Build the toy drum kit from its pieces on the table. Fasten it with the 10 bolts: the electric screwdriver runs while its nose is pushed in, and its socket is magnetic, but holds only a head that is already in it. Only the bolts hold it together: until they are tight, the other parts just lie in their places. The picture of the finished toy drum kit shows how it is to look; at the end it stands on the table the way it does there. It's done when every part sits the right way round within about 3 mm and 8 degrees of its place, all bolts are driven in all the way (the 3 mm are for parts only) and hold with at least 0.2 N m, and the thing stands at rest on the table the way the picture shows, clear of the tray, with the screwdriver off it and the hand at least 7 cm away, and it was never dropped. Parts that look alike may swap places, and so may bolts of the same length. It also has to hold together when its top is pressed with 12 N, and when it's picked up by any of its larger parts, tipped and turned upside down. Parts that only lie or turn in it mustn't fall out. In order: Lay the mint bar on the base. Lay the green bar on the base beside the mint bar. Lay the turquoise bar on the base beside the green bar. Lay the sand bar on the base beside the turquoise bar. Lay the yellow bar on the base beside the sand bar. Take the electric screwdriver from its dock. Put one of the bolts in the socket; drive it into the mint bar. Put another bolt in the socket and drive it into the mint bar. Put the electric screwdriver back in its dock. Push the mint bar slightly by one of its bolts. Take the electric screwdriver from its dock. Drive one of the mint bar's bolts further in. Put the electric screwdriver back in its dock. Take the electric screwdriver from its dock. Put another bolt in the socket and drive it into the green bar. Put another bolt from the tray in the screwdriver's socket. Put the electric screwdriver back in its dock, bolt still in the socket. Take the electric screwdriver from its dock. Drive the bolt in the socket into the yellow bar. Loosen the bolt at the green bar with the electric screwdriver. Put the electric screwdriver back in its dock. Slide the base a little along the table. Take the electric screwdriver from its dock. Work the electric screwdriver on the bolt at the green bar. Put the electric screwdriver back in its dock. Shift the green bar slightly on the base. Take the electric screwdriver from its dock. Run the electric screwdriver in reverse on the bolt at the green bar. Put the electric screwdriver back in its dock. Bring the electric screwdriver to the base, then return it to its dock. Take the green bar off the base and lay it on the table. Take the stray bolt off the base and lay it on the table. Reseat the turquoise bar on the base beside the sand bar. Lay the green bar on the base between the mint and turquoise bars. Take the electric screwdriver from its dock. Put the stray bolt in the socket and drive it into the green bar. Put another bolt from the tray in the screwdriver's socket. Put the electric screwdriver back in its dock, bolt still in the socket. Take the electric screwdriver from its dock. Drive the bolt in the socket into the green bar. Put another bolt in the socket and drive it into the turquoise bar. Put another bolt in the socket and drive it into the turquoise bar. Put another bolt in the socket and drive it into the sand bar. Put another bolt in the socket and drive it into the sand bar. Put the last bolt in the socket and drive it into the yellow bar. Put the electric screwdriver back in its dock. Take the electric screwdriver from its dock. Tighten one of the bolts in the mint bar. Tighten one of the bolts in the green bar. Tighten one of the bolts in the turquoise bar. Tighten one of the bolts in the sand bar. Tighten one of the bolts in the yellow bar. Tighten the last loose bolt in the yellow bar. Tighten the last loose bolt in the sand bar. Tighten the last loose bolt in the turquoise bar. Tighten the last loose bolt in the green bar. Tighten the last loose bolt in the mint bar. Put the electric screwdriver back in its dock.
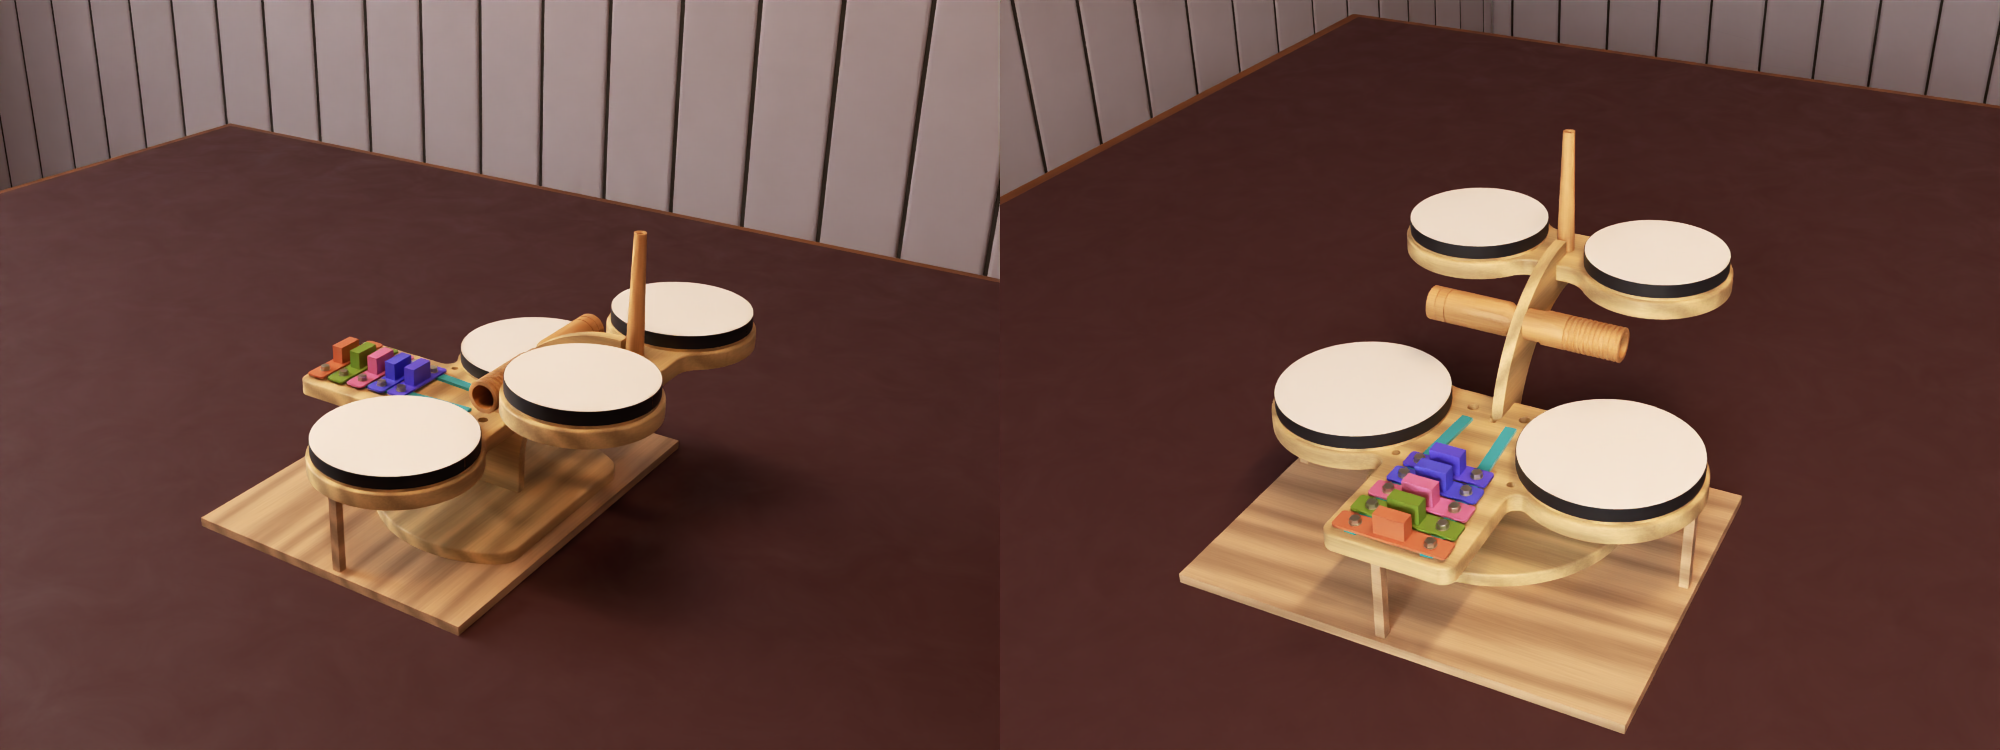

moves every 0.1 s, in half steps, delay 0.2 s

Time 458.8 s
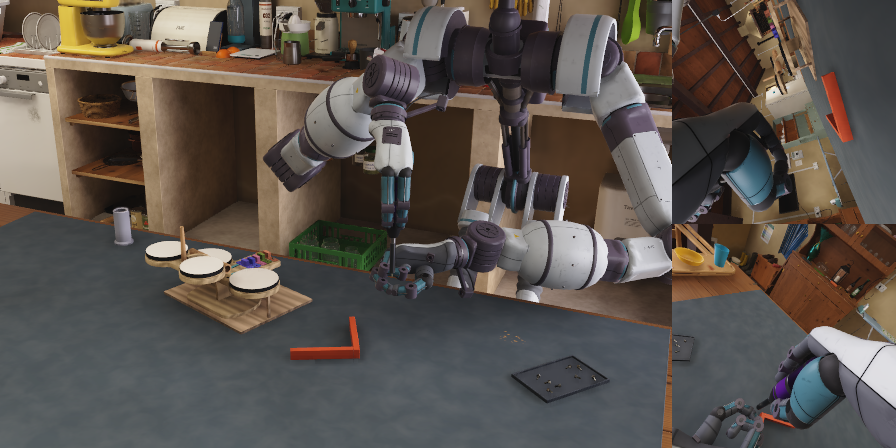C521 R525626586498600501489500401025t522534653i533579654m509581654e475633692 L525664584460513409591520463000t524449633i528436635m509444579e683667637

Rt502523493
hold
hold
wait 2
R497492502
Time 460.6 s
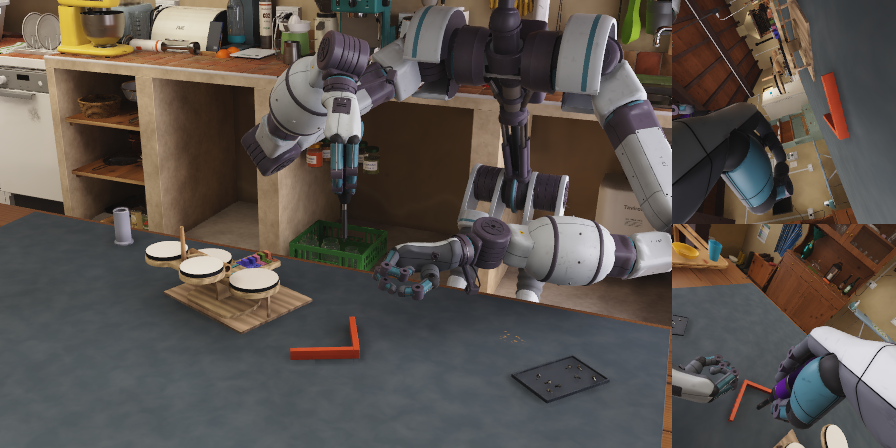C521 R499620613498600500489500401025t522534653i533579654m509581654e457632721 L530664582460522411591518463000t524454633i527429635m509446590e689658631

R436534571503500501500 L581494471538504478500m500500502
R439532564 L578496470538504478500
R443530559 L573498469537506480500
R447528559 L568500469535506481500
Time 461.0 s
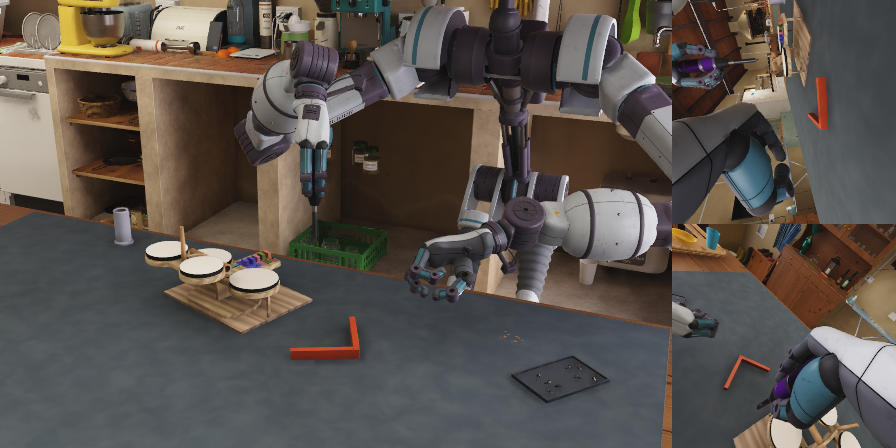C521 R484628630498600501489500401025t522534653i533579654m509581654e451632744 L548664576463552423593514465000t524455633i527428636m509446593e703631618

R450528557 L563502473533504482500
R456524551 L560506475533504482500
R461522543 L556510477532504483500
R463520539 L553510476530502484500
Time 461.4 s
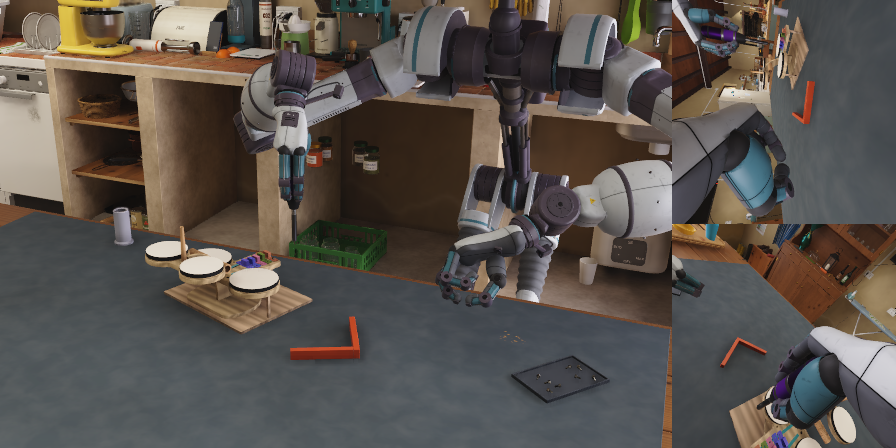C521 R475633640498600501489501401025t522534653i533579654m509581654e448630763 L560666572468570436593511465000t524455633i527428636m509446593e711607613

R463520539 L554514473530502484500
R464520541501500502500 L554514473530502484500
R465520543 L552516474529504482500e504490502
R464520544 L557518474531504481500e506524506
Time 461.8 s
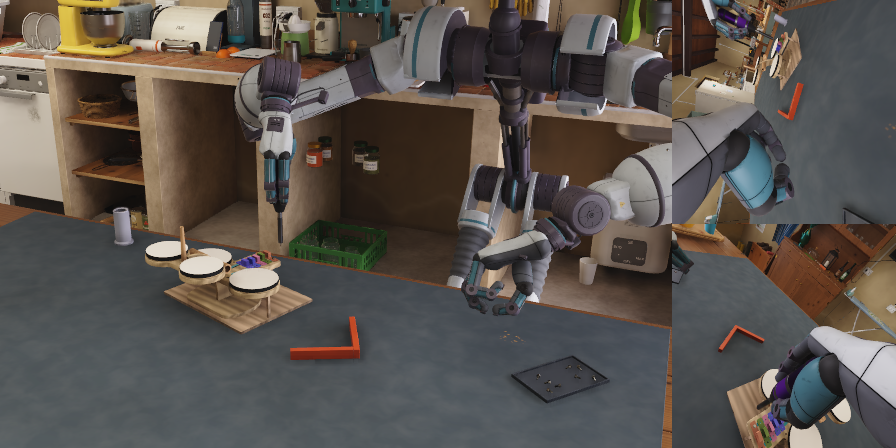C521 R467638648498600501490501401025t522534653i533579654m509581654e448626777 L572669568475584452593508465000t524455633i527428636m509446593e713592612

R459520544 L569524471537504480500
R465520538 L580532469540506477500
R474506526t502523493 L583534467542508476500
R487502513 L578540470539512476500
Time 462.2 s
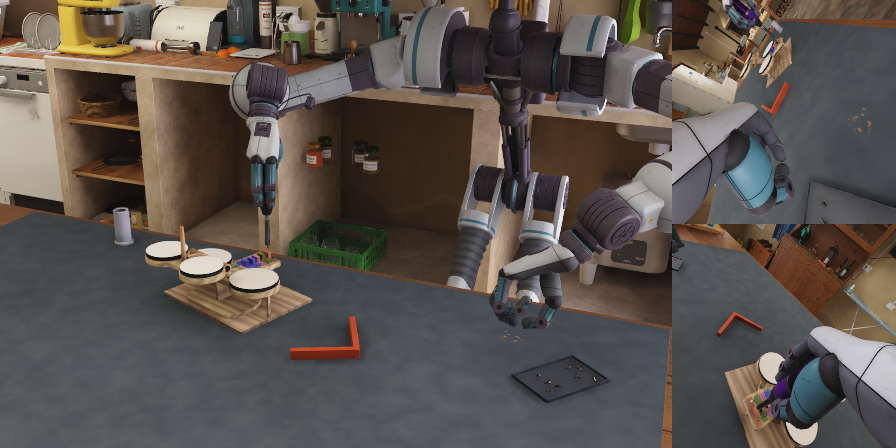C521 R459642657497600501490501401025t522534653i533579654m509581654e448618792 L586674563486596474593504463000t524455633i527428636m509446593e714596613

L562538471532522480500
R500498500 L542528476523538484500e437512471
L524522485514556489500
L509516492507566493500
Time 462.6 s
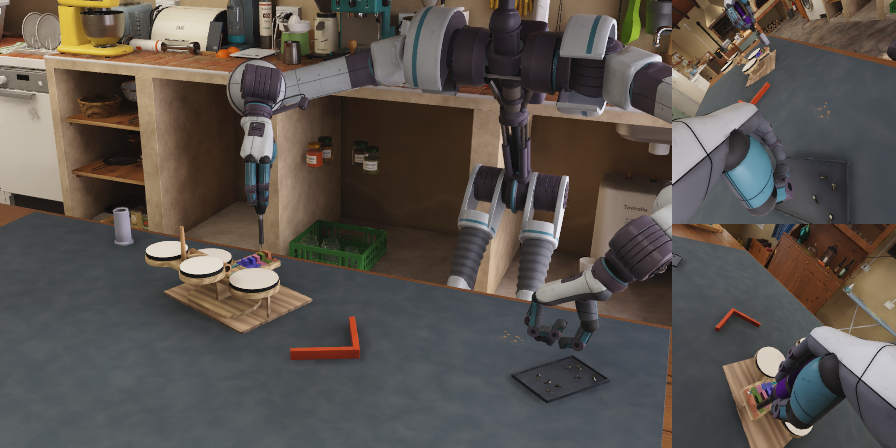C521 R458643659497600501490501401025t522534653i533579654m509581654e448616794 L600682559497600498586501448000t524455633i527428636m509446593e706600609

L502520499504572495500e412512465
L497518499501574494500
L497516499501576494500
L497516499501574494500e410496476
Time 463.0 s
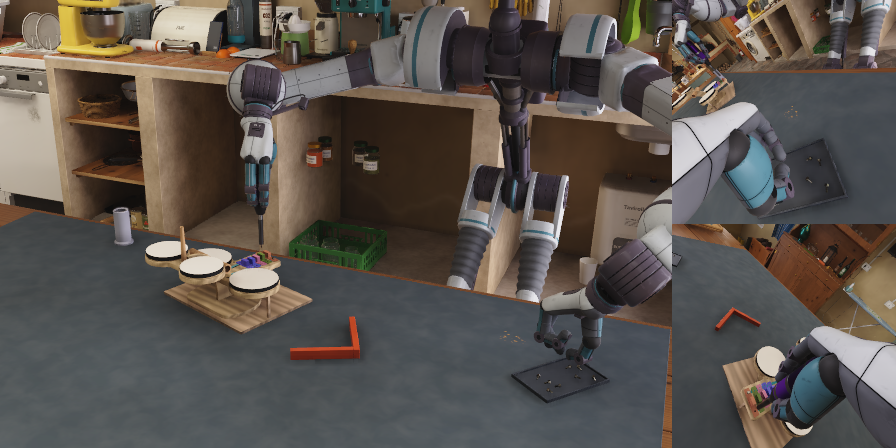C521 R458643659497600501489501401025t522534653i533579654m509581654e448616794 L601685558499600502551502414000t524455633i527428636m509446593e690602603

L499516498501566494500
L499510498501552494500e437490485
L501510502501536494500
L500504500501522497500
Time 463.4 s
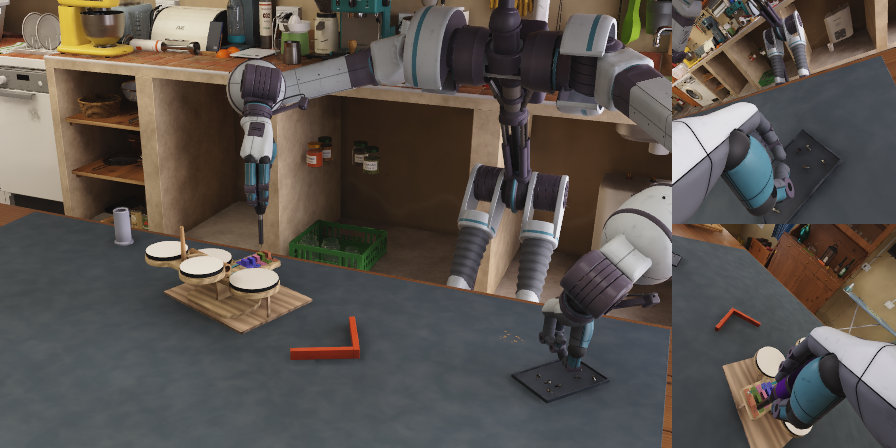C521 R457643659497600501489501401025t522534653i533579654m509581654e448616794 L602688558502600503507503400000t524455633i527428636m509446593e675602599

L501502502
L501502502499504498500
L500500500
hold
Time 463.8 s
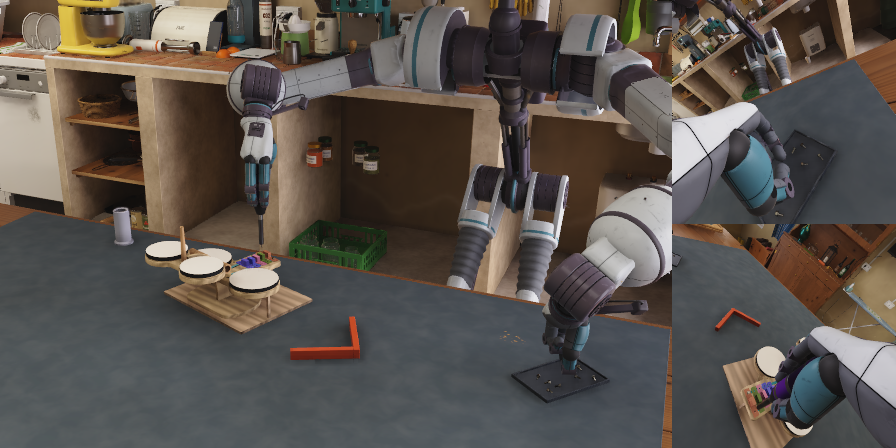C521 R458643659497600501489501401025t522534653i533579654m509581654e448616794 L602689558503600503496503400000t524455633i527428636m509446593e672602599

hold
hold
hold
hold
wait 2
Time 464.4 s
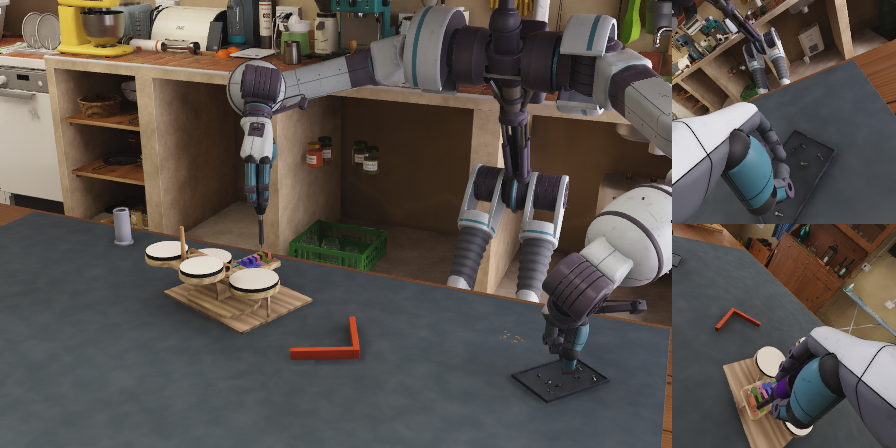C521 R457643659497600501489501401025t522534653i533579654m509581654e448616794 L602688558504600503496503400000t524455633i527428636m509446593e672602598

hold
hold
hold
hold
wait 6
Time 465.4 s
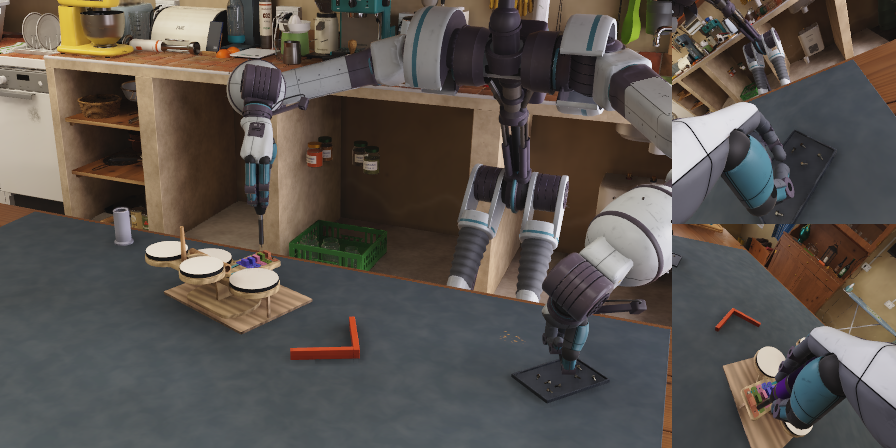C521 R457643659497600501489501401025t522534653i533579654m509581654e448616794 L602688558504600503496503400000t524455633i527428636m509446593e672602598

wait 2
R500500500
R499502503
R498508504
R498516504
R497518502
R498510501
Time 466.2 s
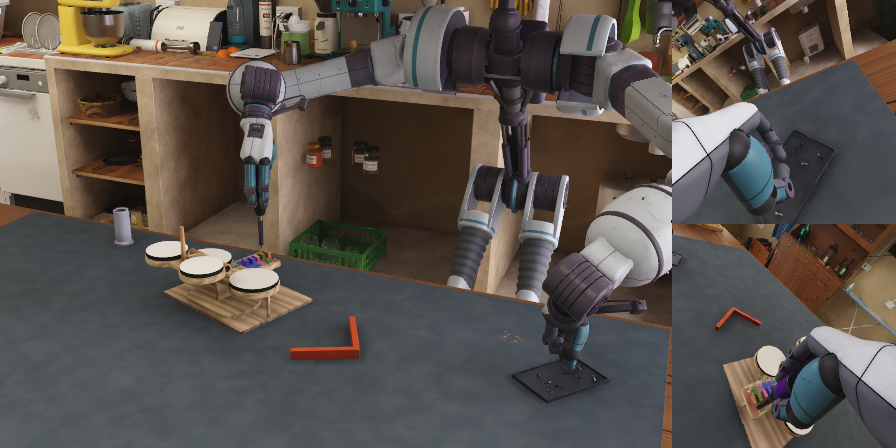C521 R457645659497600501489501401025t522534653i533579654m509581654e448616795 L602688558504600503496503400000t524455633i527428636m509446593e672602598

hold
R500498500
hold
hold
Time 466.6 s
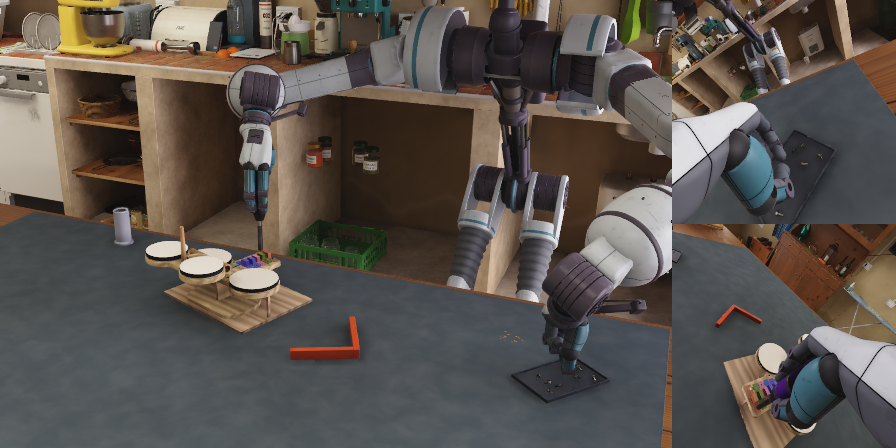C521 R457647660497600501489501401025t522534653i533579654m509581654e448616796 L602688558504600503496503400000t524455633i527428636m509446593e672602598

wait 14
Rm499490497
R503500501
hold
R501500502
R500500500
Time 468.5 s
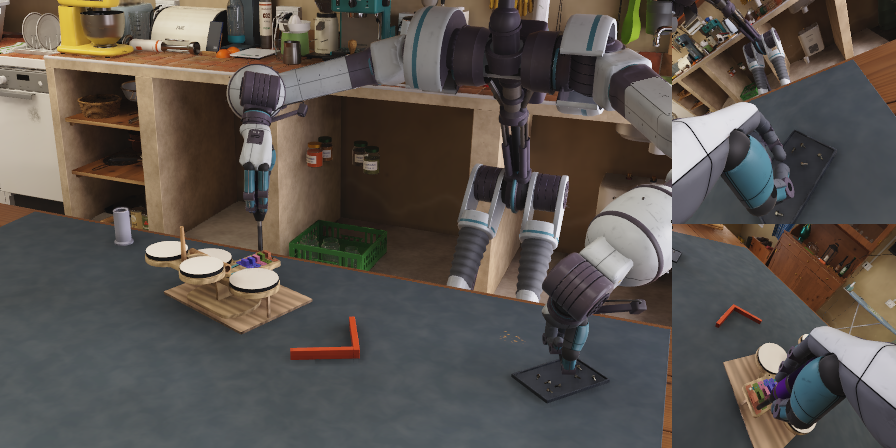C521 R457647660497600501489501401025t522534653i533580654m509581654e448616796 L602688558504600503496503400000t524455633i527428636m509446593e672602598

Rt502522493
R500500500
R501500502
R501500502
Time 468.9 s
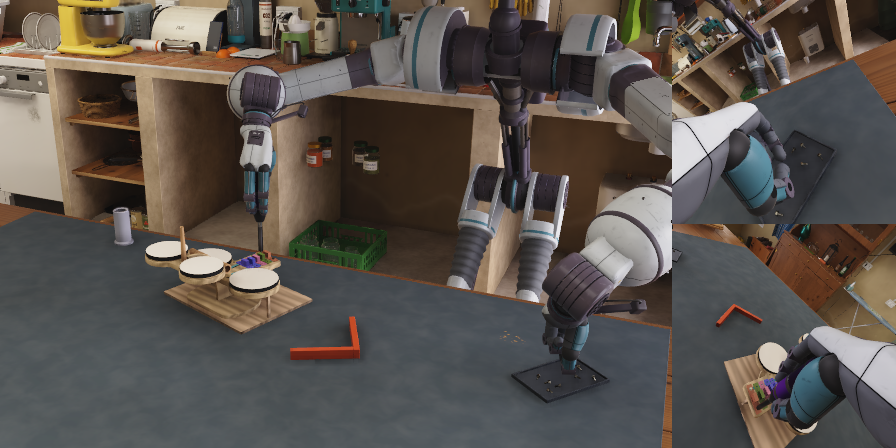C521 R457648660497600501489501401025t522535653i533580654m509581654e448616796 L602688558504600503496503400000t524455633i527428636m509446593e672602598

R499500503
R498500501m500490496
R497500499
R498502497
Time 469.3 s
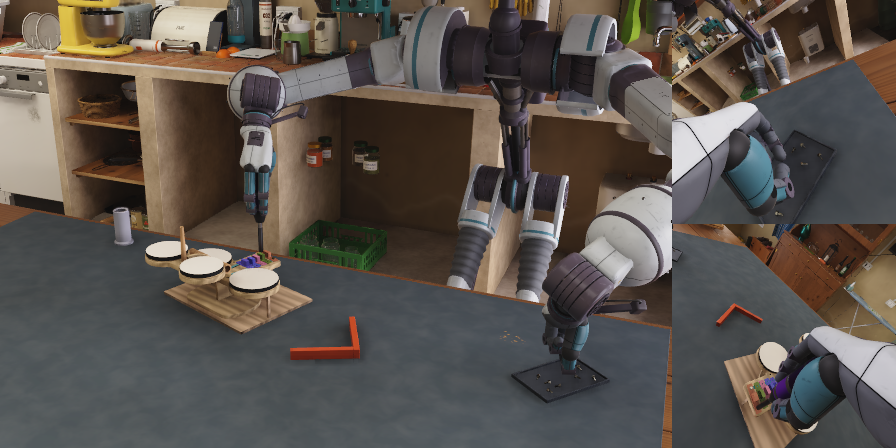C521 R457648660497600501489501401025t522535653i533580654m509581654e448616797 L602688558504600503496503400000t524455633i527428636m509446593e672602598

Rt502523493
R501500497t502524493
R503500498i498489497m500489496
hold
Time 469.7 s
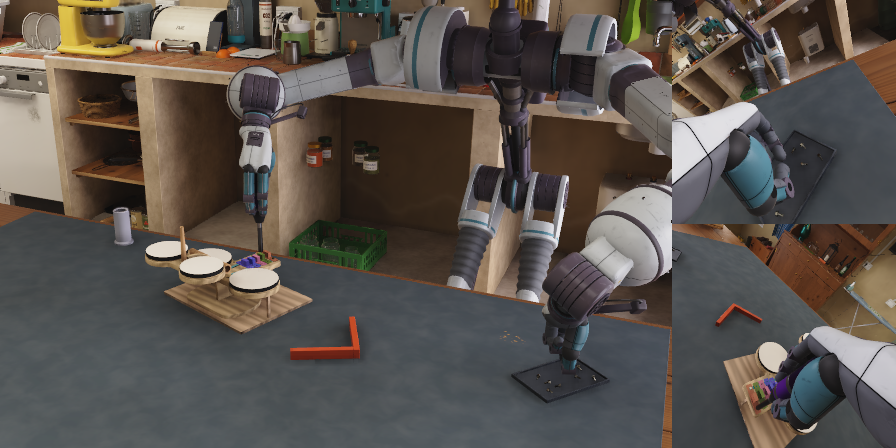C521 R457648660497600501489501401025t522534653i533580654m509581654e448616796 L602688558504600503496503400000t524455633i527428636m509446593e672602598

R506500501
R504500502
R502500503
R499500503
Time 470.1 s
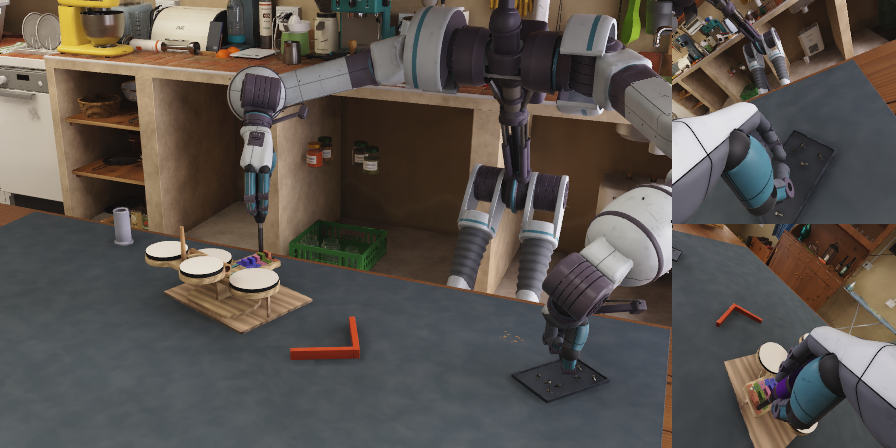C521 R457648660497600501489501401025t522535653i533580654m509581654e448616796 L602688558504600503496503400000t524455633i527428636m509446593e672602598

R497500502
Rt502523493m500490496
R496500500
R496500498
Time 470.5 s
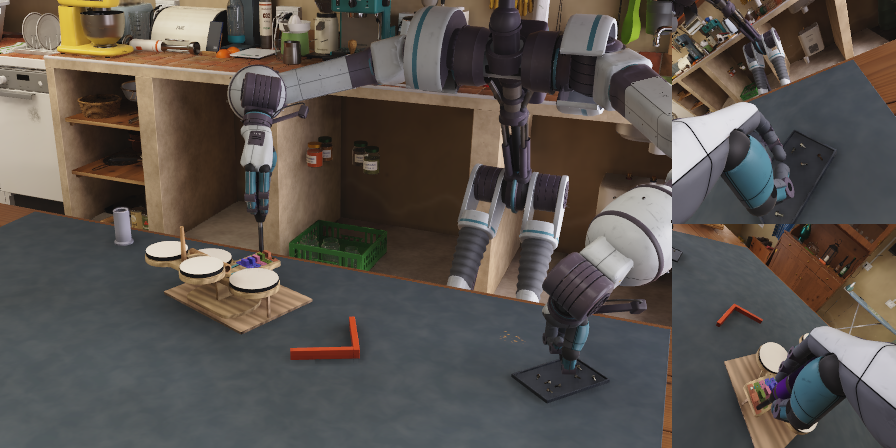C521 R457648660497600501489501401025t522534653i533580654m509581654e448616797 L602688558504600503496503400000t524455633i527428636m509446593e672602598

hold
R498502497
R500502496
R500500496
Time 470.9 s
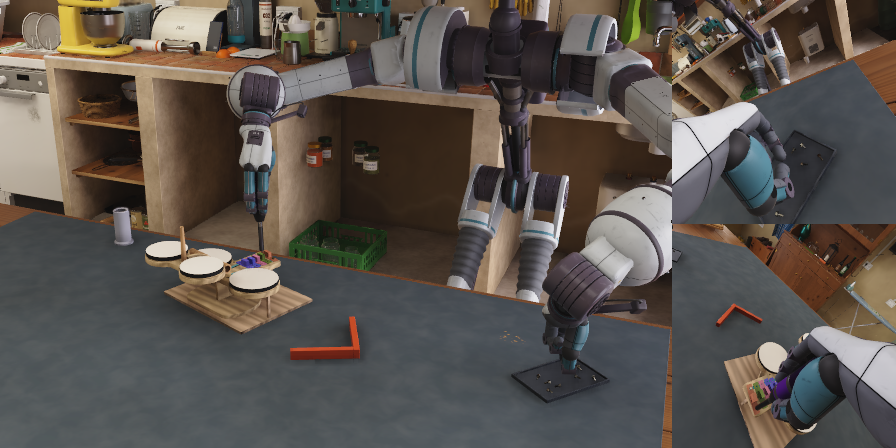C521 R457648660498600502489501401025t522534653i533579654m509581654e448616796 L602688558504600503496503400000t524455633i527428636m509446593e672602598

R501500497
R502500499
R503500501
R502500503m499489496
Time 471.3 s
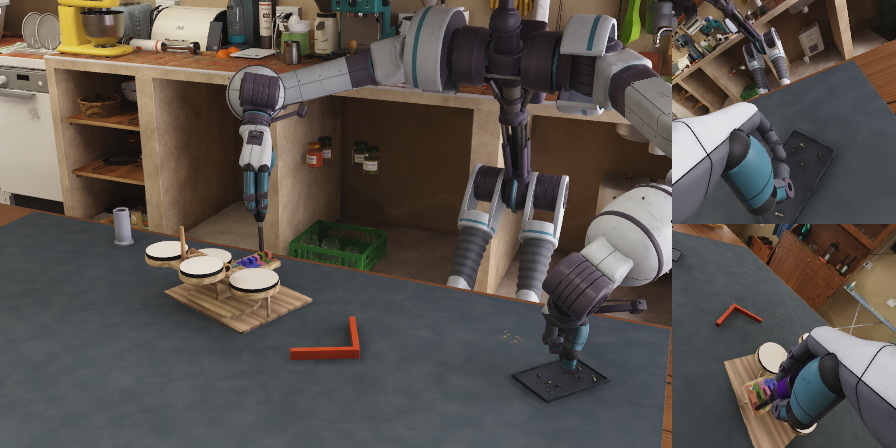C521 R457648659498600502489502401025t521534653i533579654m509581654e448617795 L602688558504600503496503400000t524455633i527428636m509446593e672602598

hold
R498498501
hold
R497500499
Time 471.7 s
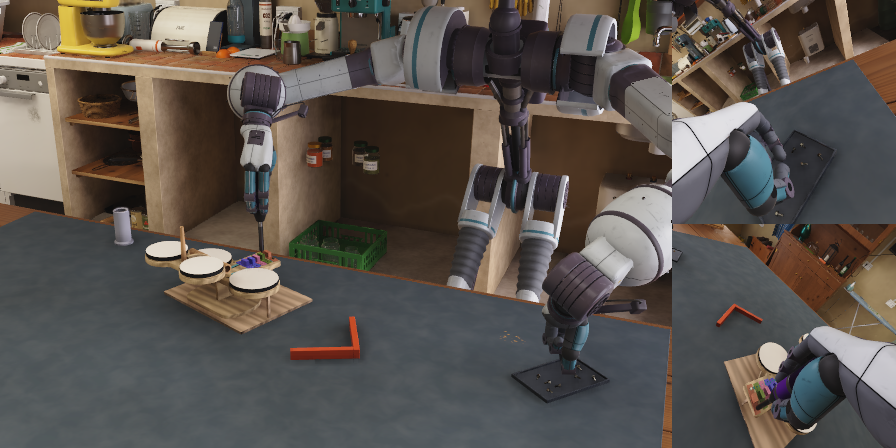C521 R457647660497600501489501401025t521534653i533579654m509581654e448616796 L602688558504600503496503400000t524455633i527428636m509446593e672602598

hold
hold
hold
hold
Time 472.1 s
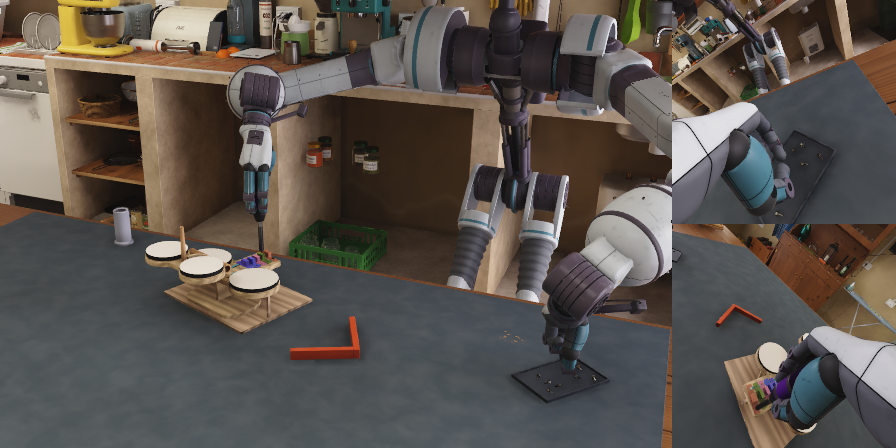C521 R457648660498600501489501401025t521534653i533579654m509581654e448616796 L602688558504600503496503400000t524455633i527428636m509446593e672602598

hold
Re496482505
hold
hold
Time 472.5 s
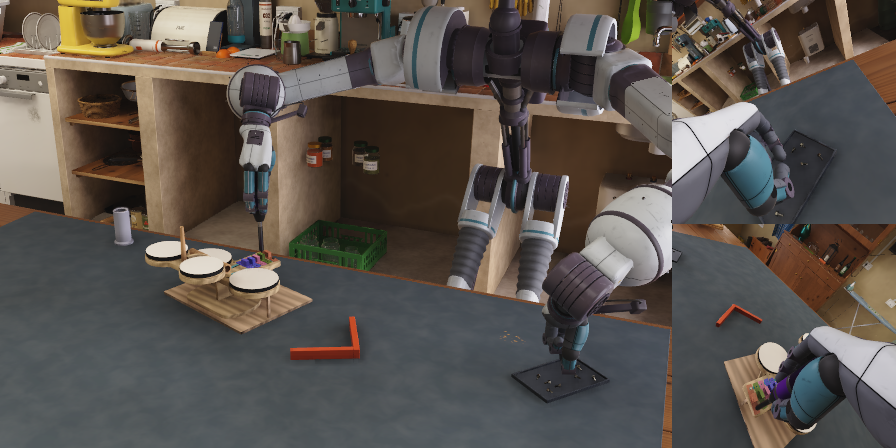C521 R457648660498600501489501401025t521534653i533579654m509581654e448615796 L602688558504600503496503400000t524455633i527428636m509446593e672602598

hold
hold
hold
R502496499
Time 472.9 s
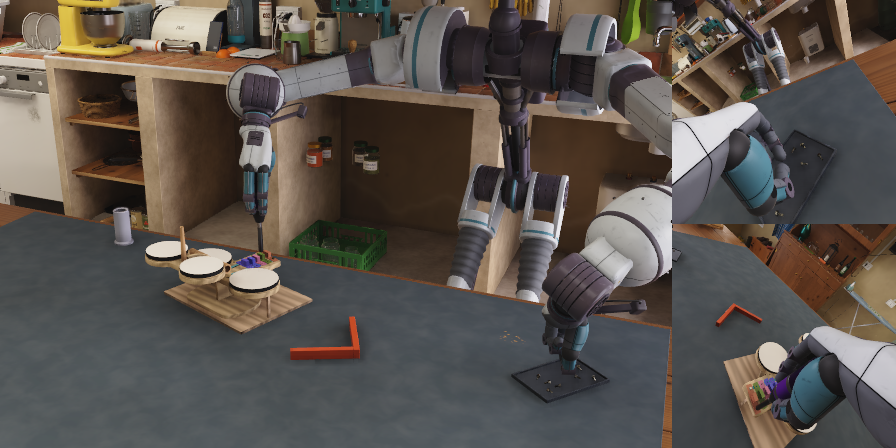C521 R457648660497600501489501401025t521534653i533579654m509581654e448614797 L602689558504600503496503400000t524455633i527428636m509446593e672602598

hold
hold
hold
R498500501
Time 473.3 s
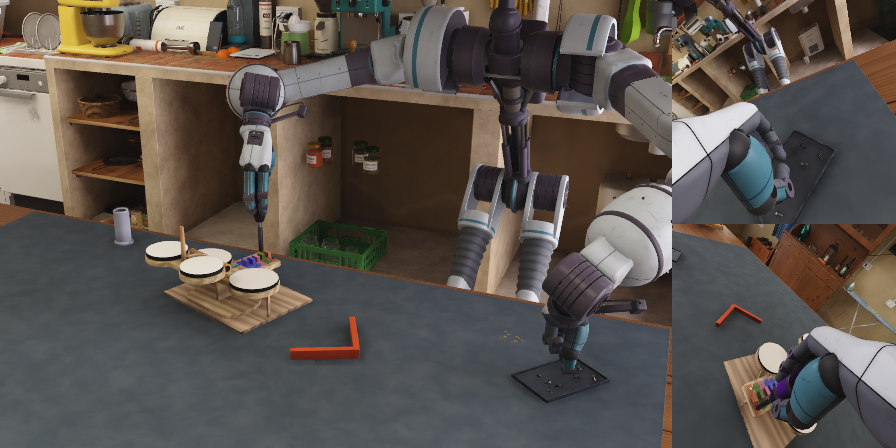C521 R457648659497600501489501401025t521534653i533579654m509581654e448614796 L602688558504600503496503400000t524455633i527428636m509446593e672602598

R497500499
R498500497
Rt502523493
hold
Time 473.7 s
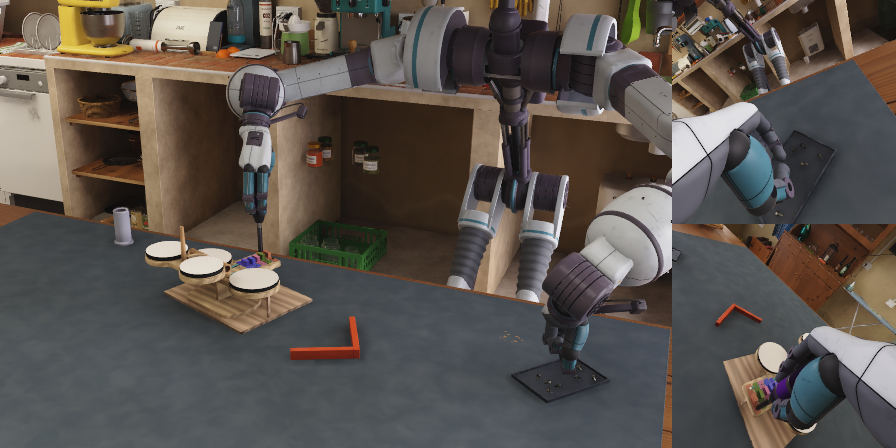C521 R456648659497600501489501401025t521534653i533579654m509581654e448614796 L602688558504600503496503400000t524455633i527428636m509446593e672602598

hold
hold
hold
hold
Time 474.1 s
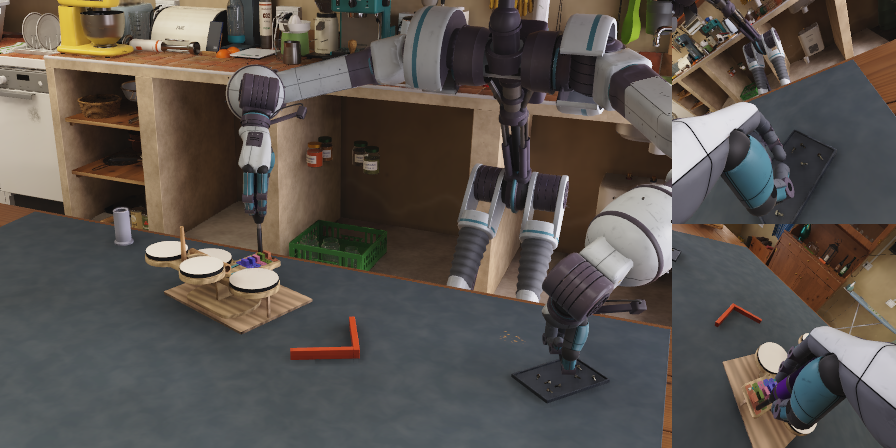C521 R456648659497600501489501401025t521534653i533579654m509581654e448615796 L602688558504600503496503400000t524455633i527428636m509446593e672602598

hold
hold
hold
hold
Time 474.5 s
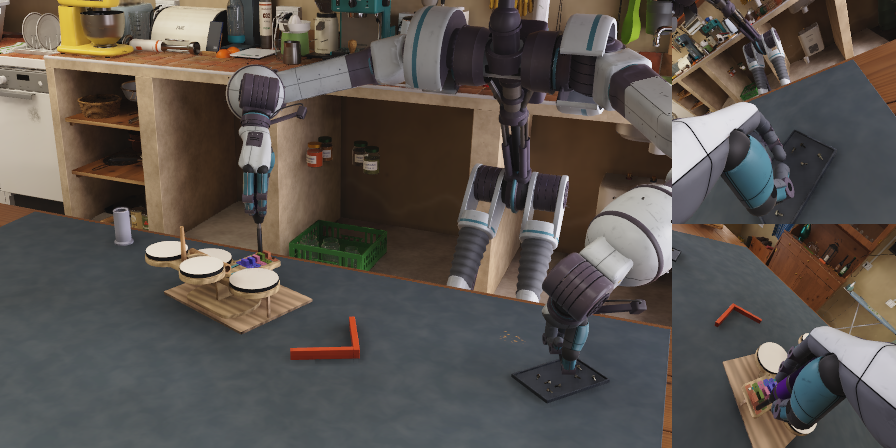C521 R456648659497600501489501401025t521534653i533579654m509581654e448615796 L602688558504600503496503400000t524455633i527428636m509446593e672602598

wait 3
R500498500
hold
R500500500
hold
R498502501
hold
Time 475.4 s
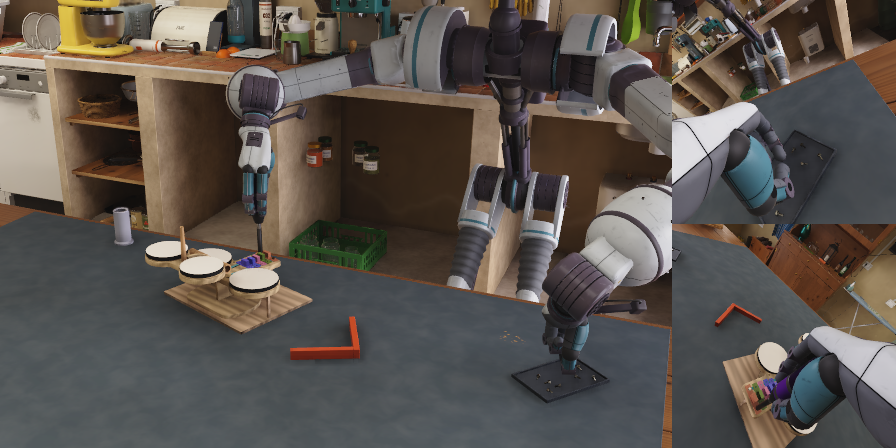C521 R456648659497600501489501401025t521534653i533579654m509581654e448615796 L602688558504600503496503400000t524455633i527428636m509446593e672602598

R498500501
R499500498
hold
R501500497
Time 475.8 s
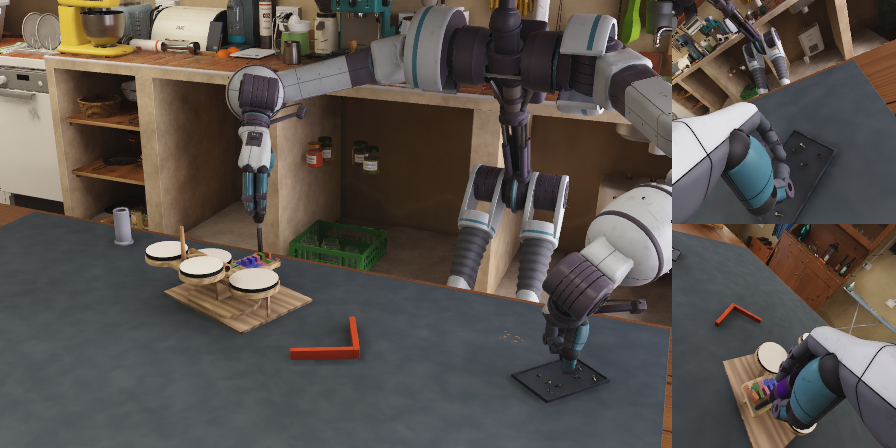C521 R456648659497600501489501401025t522534653i533579654m509581654e448615796 L602688558504600503496503400000t524455633i527428636m509446593e672602598

R502500496
R503500498
R503500501
R502498503
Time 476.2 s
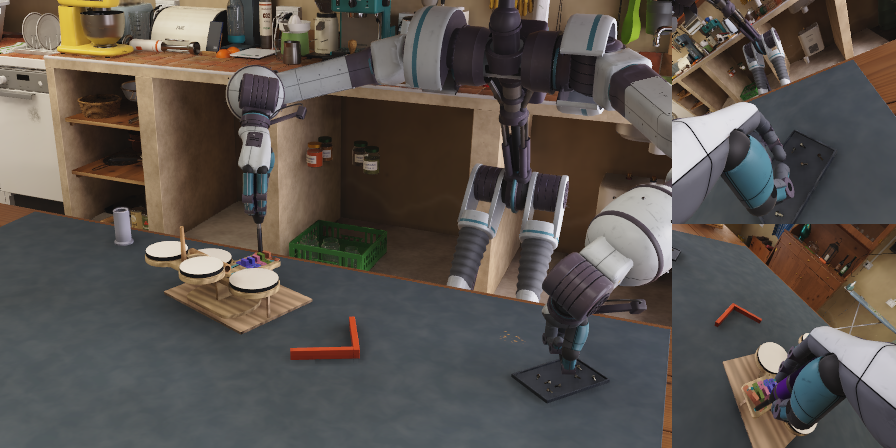C521 R456648659497600502489501401025t521534653i533579654m509581654e448615795 L602688558504600503496503400000t524455633i527428636m509446593e672602598

hold
R499500503
hold
R498500501
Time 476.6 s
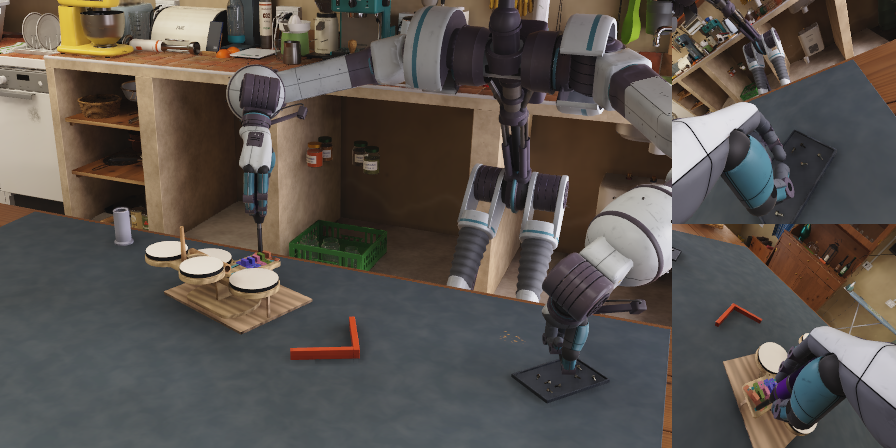C521 R456648659497600501489501401025t521535653i533579654m509581654e448614796 L602688558504600503496503400000t524455633i527428636m509446593e672602598

R497498499
R499500498
hold
hold
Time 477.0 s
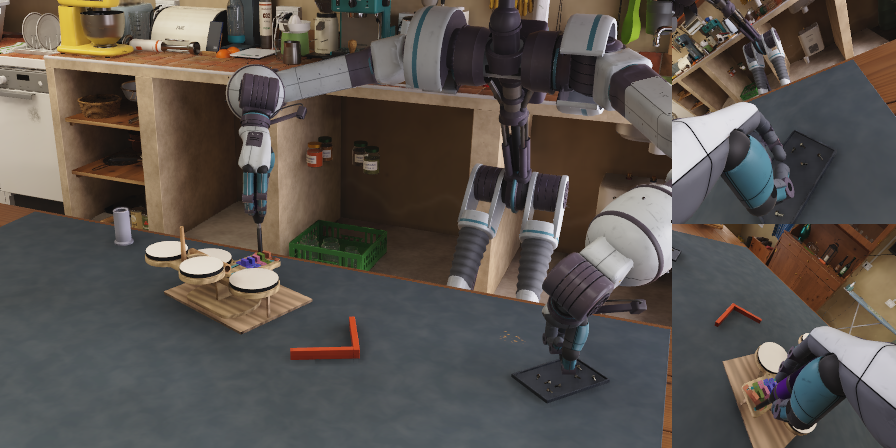C521 R456648659497600501489501401025t521534653i533579654m509581654e448614796 L602688558504600503496503400000t524455633i527428636m509446593e672602598

hold
hold
hold
hold
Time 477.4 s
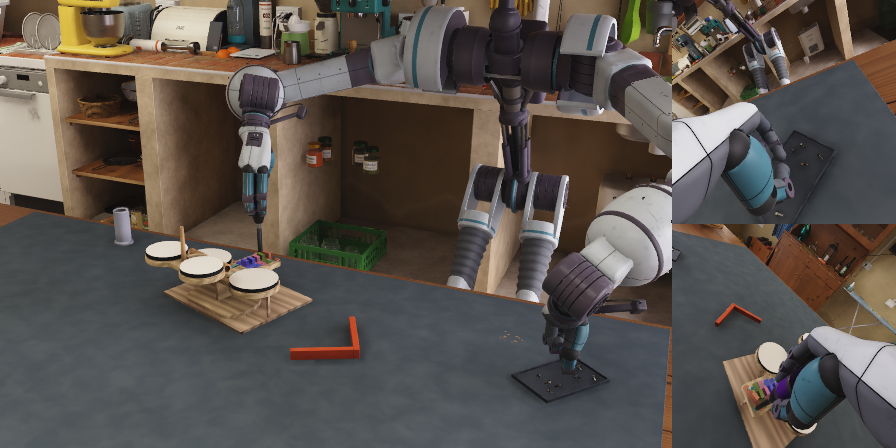C521 R456648659497600501489501401025t521534653i533579654m509581654e448615796 L602688558504600503496503400000t524455633i527428636m509446593e672602598

hold
Ri499489496
hold
hold
Rm500488495
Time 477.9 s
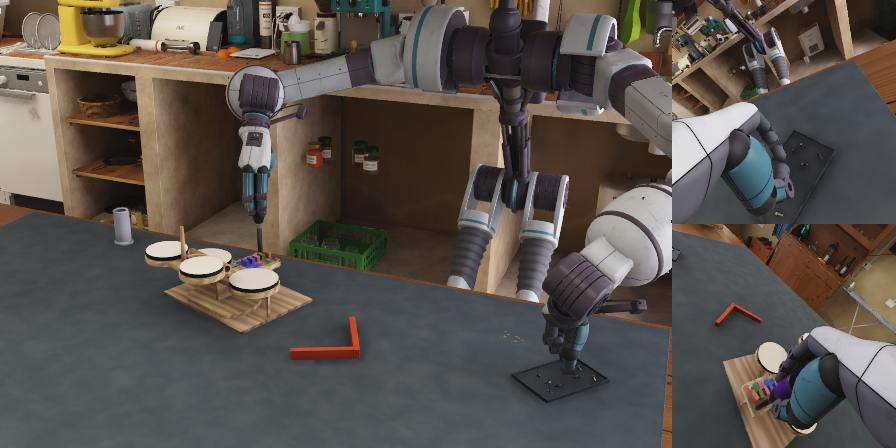C521 R456648659497600501489501401025t521535653i534579654m509581654e448615796 L602688558504600503496503400000t524455633i527428636m509446593e672602598

Rt502524493
hold
Ri498489496
hold
R499498498
Rt503525492
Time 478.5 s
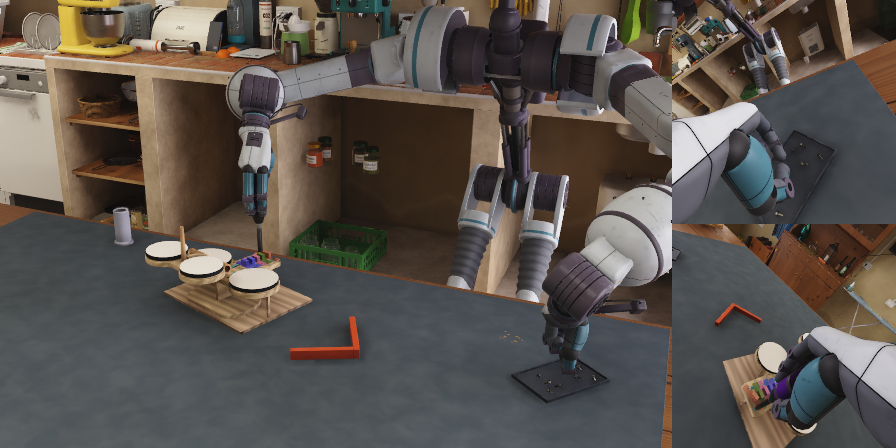C521 R456648659497600501489501401025t521535653i534579654m509581654e448615796 L602688558504600503496503400000t524455633i527428636m509446593e672602598

Rt503526492i498488497m500487495
R501500497
R503500498i498488496
Rt503525492
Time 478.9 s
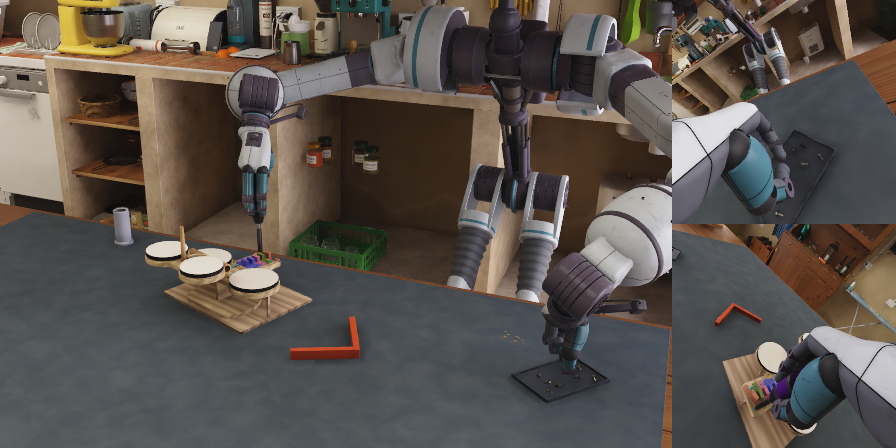C521 R456648659497600501489501401025t521534653i533579654m509581654e448615795 L602688558504600503496503400000t524455633i527428636m509446593e672602598

R503500501t503525493i498489496m499488495
R502498503t503524493
R500500504
R498500504
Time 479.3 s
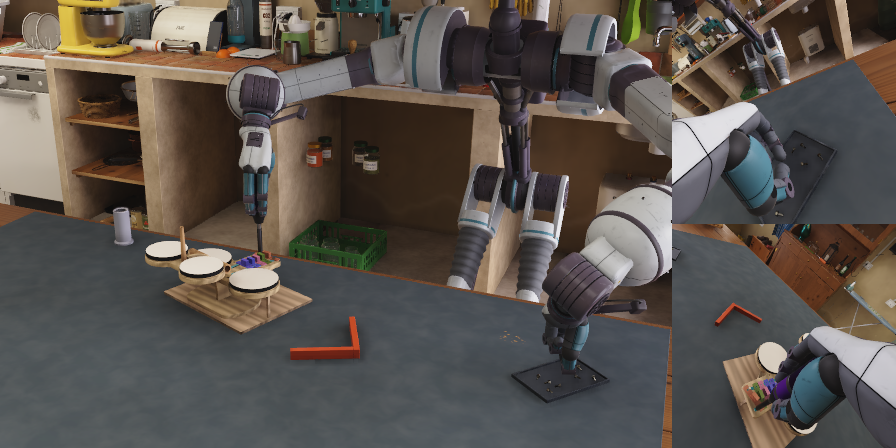C521 R456648659497600502489501401025t521534653i533579654m509581654e448615796 L602688558504600503496503400000t524455633i527428636m509446593e672602598

R496498500
Rt503525492
R496500498
R498500497
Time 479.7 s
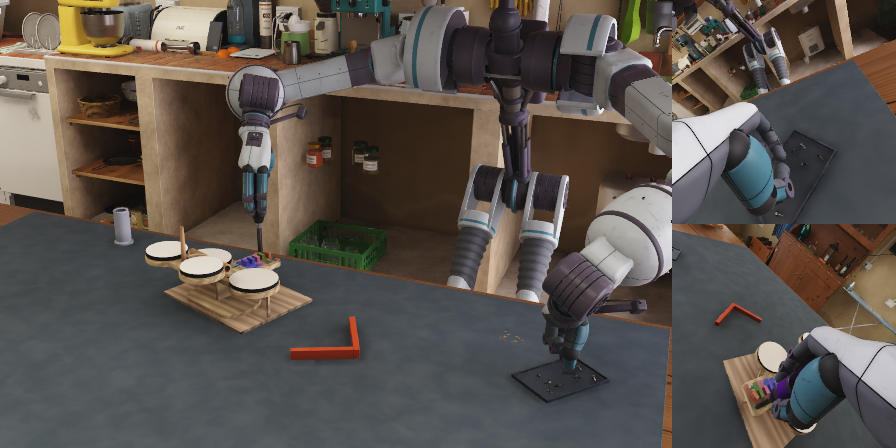C521 R456648659497600501489501401025t522534653i533579654m509580654e448614796 L602688558504600503496503400000t524455633i527428636m509446593e672602598

Rm500488495
R502500496
R503500498
Rt503526492
